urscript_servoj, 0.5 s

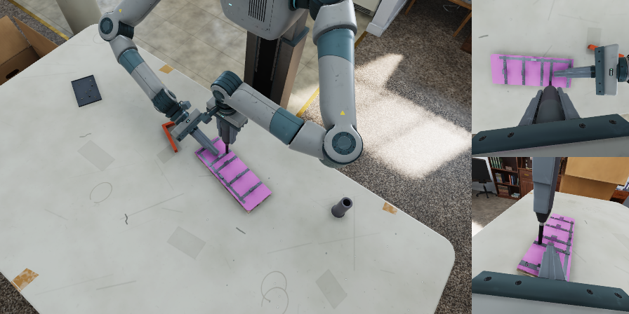R joints 50 29 -91 102 -97 20 -37, 466 121 32, 0 88 -48, 100 0 1, 0. L joints 66 40 -80 131 -107 97 -92, 434 156 137, -1 0 -100, -1 -100 0, 37. Torso joints 745. Base. Camera 890 501 1056, -39 -26 -88, -60 80 3
servoj([0.8704, 0.5025, -1.5942, 1.7723, -1.7013, 0.3551, -0.6391]) # right
rq_move(255) # right
servoj([1.1568, 0.6971, -1.4022, 2.2779, -1.8675, 1.6958, -1.6103]) # left
rq_move(181) # left
set_torso([0.745])
set_base([0.000, 0.000, 0.0000])

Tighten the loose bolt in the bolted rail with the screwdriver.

servoj([0.8714, 0.4985, -1.5985, 1.7652, -1.7112, 0.3649, -0.6275]) # right
servoj([1.1524, 0.6986, -1.4045, 2.2784, -1.8755, 1.6920, -1.6111]) # left
rq_move(254) # left
set_base([0.000, 0.000, -0.0004])
